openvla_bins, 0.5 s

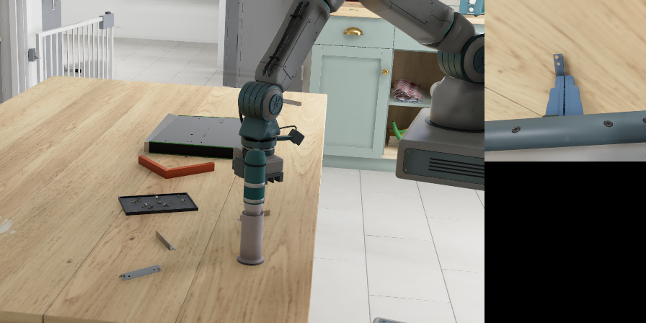R 26 97 1615, -4 96 29, 56 27 -79, 0. Base. Camera 581, 4 -96 -29

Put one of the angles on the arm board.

126 100 142 137 114 115 0 128 128 128
